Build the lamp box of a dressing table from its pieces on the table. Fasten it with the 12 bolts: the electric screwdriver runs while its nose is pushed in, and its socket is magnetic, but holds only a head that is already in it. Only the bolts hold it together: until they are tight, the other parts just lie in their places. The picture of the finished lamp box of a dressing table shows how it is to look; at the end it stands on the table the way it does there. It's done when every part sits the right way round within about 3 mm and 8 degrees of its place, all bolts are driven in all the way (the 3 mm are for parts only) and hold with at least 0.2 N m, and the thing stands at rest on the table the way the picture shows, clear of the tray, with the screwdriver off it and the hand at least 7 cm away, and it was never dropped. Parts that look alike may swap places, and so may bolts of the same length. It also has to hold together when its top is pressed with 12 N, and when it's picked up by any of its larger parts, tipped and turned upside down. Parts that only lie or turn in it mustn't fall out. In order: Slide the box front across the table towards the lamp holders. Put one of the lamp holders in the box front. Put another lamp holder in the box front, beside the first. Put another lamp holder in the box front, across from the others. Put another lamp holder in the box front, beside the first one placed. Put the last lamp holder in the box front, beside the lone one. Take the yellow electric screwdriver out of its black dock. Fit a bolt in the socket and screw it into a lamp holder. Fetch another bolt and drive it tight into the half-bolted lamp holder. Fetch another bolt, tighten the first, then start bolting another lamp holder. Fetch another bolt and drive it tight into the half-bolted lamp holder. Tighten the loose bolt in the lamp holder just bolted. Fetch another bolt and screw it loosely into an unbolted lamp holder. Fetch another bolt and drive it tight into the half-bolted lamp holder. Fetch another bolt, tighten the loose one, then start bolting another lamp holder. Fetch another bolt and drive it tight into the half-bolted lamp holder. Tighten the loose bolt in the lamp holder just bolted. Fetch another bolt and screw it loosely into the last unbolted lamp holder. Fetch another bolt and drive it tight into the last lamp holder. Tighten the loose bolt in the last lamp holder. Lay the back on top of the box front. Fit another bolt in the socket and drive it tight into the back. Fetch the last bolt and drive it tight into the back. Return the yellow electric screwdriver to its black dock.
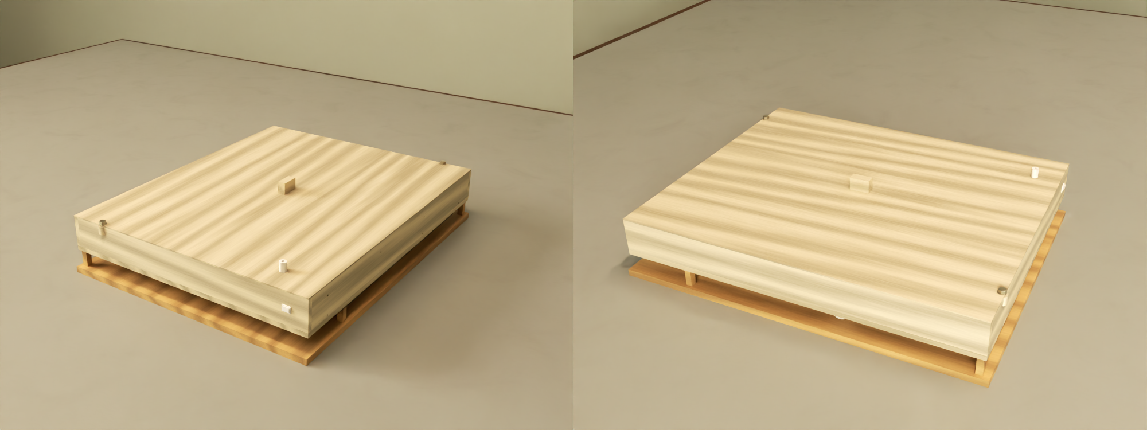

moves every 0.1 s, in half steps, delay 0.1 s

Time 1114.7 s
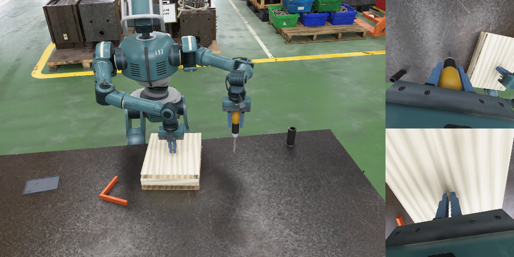C533 R471732568499600498600501495007e400665589 L542689551500600501401500511036e556656622

R496520498
R497522496
R499520497
R500514500
R500506500
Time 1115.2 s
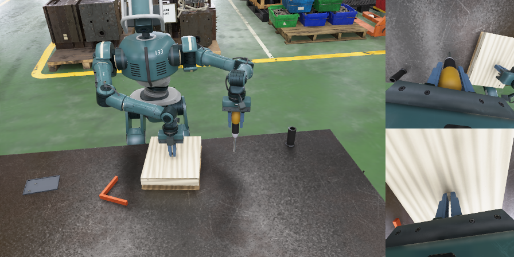C533 R470737567499600498600501495007e401668589 L542689551500600501401500511036e556656622

hold
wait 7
R500502500
R500504500
R500508500
R499508502
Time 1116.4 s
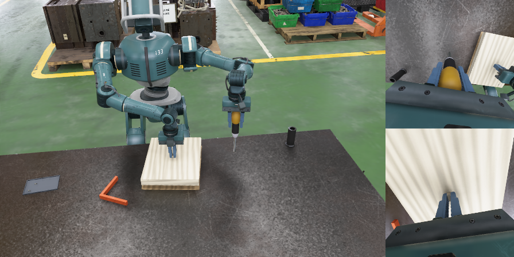C533 R470738567499600497600500495007e401668590 L542689551500600501401500511036e556656622

R499506502
R500500500
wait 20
R499498502
R499496502
R499494502
hold
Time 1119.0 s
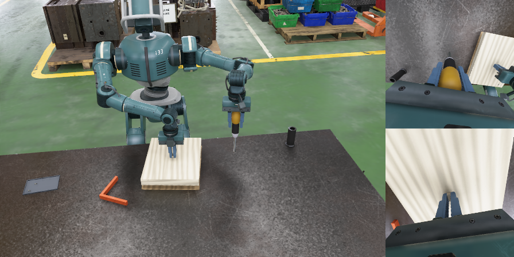C533 R470738567499600498600501495007e401668590 L542689551500600501401500511036e556656622

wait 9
R500502500
R500504500
R500508500
R500508500
R500500500
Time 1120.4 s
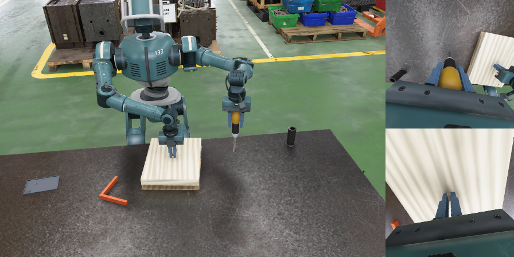C533 R470739567499600497600501495007e401669590 L542689551500600501401500511036e556656622

hold
hold
hold
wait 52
R500500500500500500514
R500500500500500500510 L493498501
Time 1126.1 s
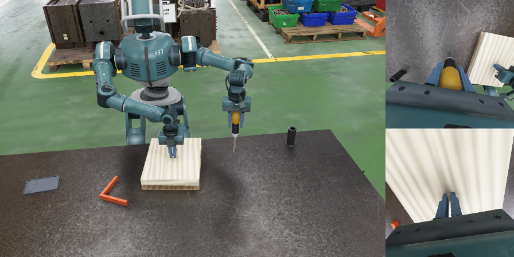C533 R470739567499600497600500495007e401669590 L542689551500600501401500511036e556656622

L481498502
L461498505500502500500e497494496
R499498502 L446500508500504500500
R501488503 L439500509500504500500e495494493
R502472501500502500492 L437500508500504500500
